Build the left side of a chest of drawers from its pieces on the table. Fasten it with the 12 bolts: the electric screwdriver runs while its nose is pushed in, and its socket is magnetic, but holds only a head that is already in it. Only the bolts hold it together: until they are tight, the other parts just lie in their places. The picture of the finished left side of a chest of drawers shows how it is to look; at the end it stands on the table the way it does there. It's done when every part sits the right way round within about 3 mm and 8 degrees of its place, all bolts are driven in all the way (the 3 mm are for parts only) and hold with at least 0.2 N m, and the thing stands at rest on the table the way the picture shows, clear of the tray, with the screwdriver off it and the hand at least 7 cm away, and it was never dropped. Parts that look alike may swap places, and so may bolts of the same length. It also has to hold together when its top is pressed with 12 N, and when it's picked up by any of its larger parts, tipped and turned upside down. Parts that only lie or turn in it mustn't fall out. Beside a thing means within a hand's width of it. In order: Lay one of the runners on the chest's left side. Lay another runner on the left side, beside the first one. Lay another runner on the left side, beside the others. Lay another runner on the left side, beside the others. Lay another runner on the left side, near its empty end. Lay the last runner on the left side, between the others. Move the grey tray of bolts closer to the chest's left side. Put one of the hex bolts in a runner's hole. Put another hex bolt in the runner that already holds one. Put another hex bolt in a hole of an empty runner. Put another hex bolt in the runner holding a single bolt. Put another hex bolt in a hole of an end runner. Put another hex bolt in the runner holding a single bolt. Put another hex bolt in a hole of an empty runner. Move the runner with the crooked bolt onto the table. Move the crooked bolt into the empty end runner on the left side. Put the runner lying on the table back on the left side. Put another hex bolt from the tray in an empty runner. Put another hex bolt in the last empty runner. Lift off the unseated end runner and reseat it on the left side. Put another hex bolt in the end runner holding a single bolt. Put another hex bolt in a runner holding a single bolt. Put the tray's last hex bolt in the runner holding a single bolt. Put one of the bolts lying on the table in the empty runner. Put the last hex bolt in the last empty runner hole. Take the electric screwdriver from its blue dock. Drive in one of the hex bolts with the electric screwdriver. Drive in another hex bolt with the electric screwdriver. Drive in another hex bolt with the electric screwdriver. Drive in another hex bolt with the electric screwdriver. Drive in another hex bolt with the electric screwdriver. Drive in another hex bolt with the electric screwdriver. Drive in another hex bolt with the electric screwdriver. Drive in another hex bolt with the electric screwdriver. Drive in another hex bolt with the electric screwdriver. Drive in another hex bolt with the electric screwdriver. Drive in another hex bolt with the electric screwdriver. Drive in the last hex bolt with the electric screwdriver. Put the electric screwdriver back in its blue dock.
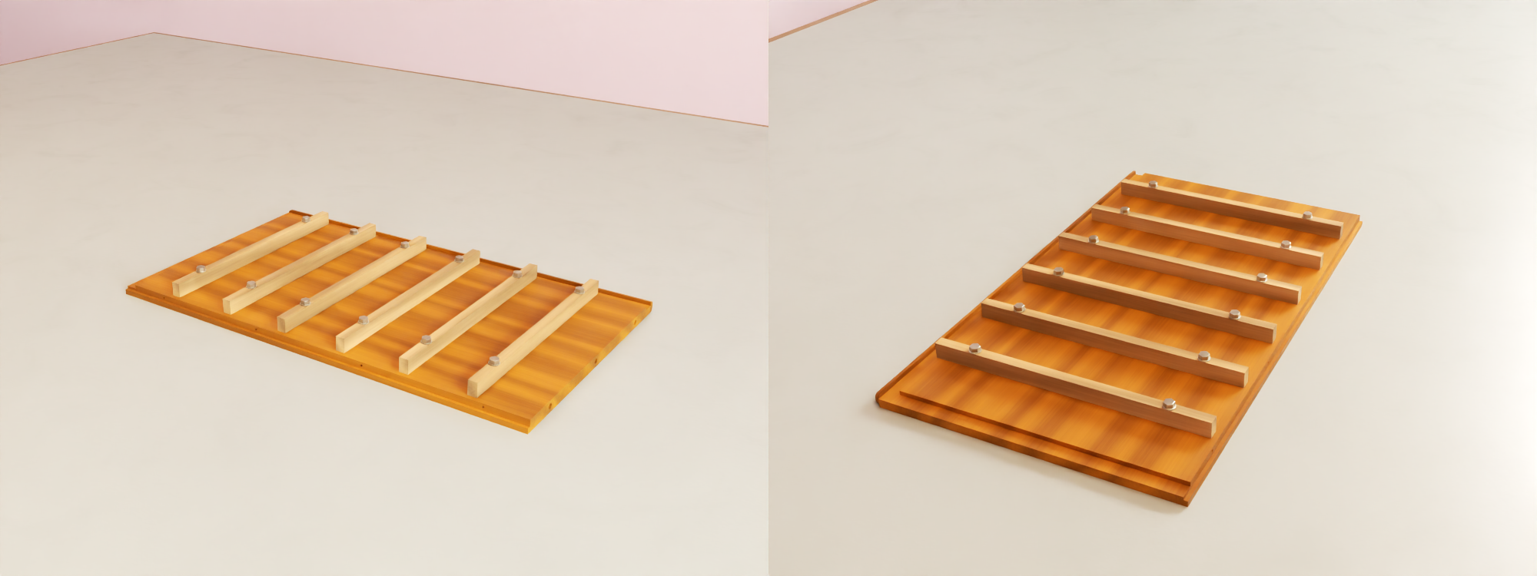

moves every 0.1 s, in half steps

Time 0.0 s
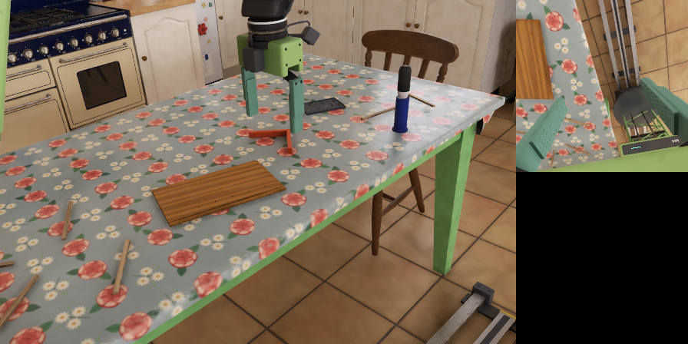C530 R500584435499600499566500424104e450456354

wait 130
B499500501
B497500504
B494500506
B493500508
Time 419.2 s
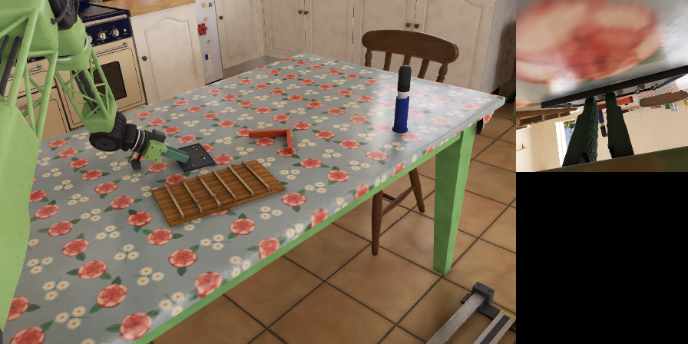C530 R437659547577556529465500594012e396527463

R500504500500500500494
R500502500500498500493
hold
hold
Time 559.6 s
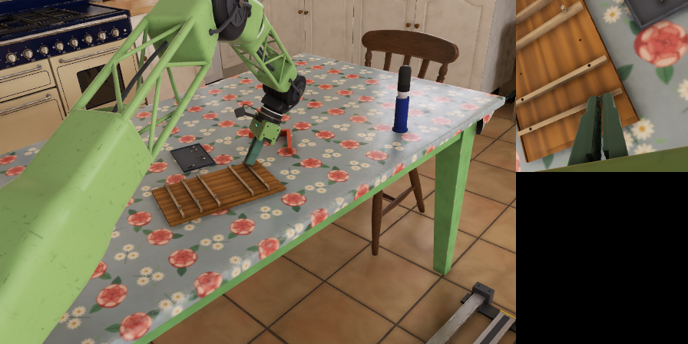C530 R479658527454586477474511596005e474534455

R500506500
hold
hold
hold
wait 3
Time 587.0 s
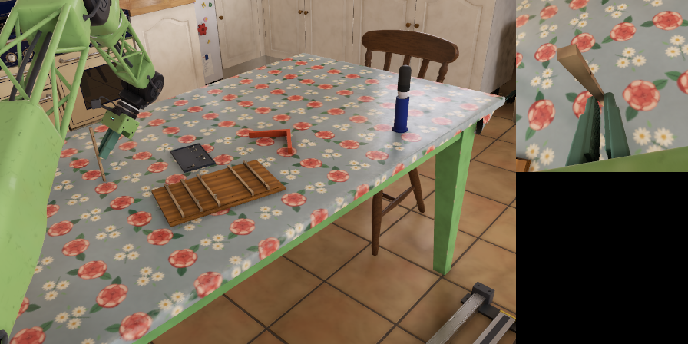C530 R377644524447571454434501575008e412526463

R498508500502500498500
hold
hold
R500508500
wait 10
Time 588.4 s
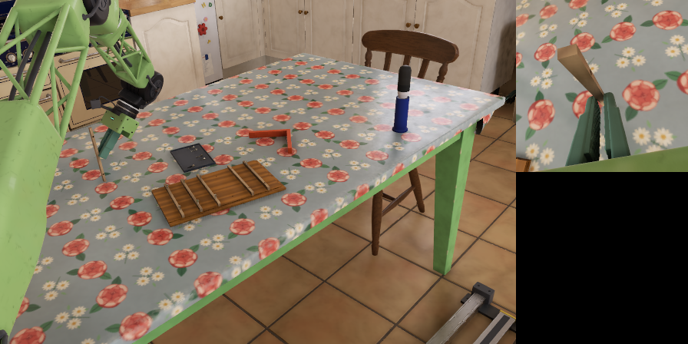C530 R377644524448572454434501575008e412526463

R500510500502500498522
hold
hold
R500498500
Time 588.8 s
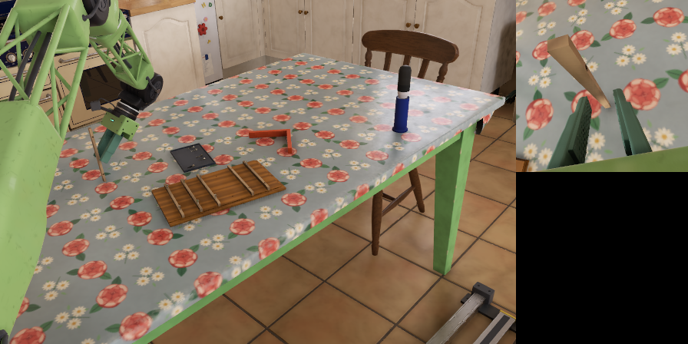C530 R377645524448572454434501575030e412526464

hold
R500500500500502500500
R500500500500508500500
R500500502500516500500
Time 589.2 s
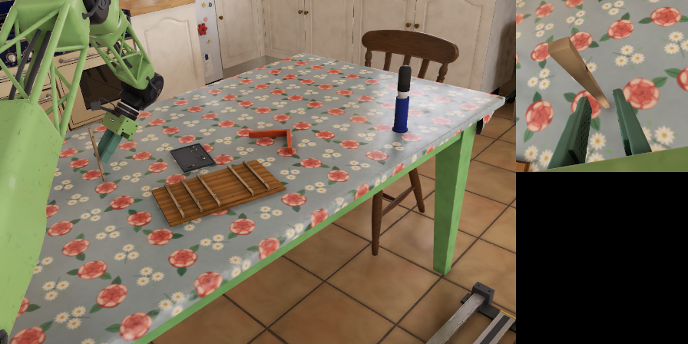C530 R377645524447572455436501577030e412526463

R498498502500522500500
R498498502500530500500
R500496502500536500500
R502498502500538500500
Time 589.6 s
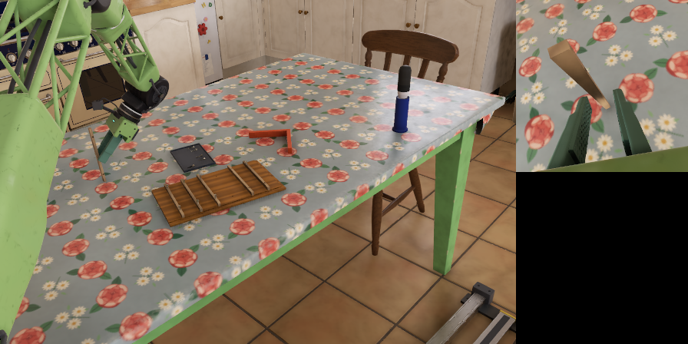C530 R377644525438572469457501590030e415520460

R501500504502538500500
R499498504502538500500
R498498502500540500500
R500500502500540500500
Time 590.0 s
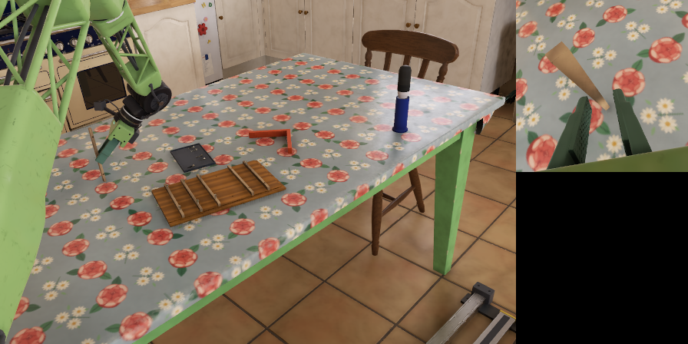C530 R377644526432572488484501599030e418513456

R502498502500538500500
R502500502500538500500
R502500502500538500500
R500500500500538500500
